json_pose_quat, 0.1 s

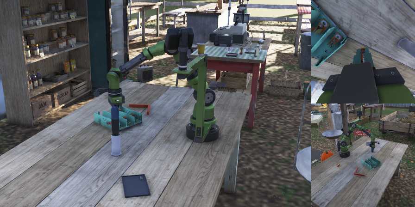R 404 179 105, -1 0 -100, -63 78 1, 12. Camera -346 1702 771, 32 -89 -33, -94 -34 1
{"arm": {"position": [0.404, 0.179, 0.105], "rotation": [0.003, 0.333, -0.943, -0.003], "gripper": 0.012}}

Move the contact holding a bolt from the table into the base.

{"arm": {"position": [0.434, 0.148, 0.118], "rotation": [0.002, 0.215, -0.977, -0.003], "gripper": 0.000}}
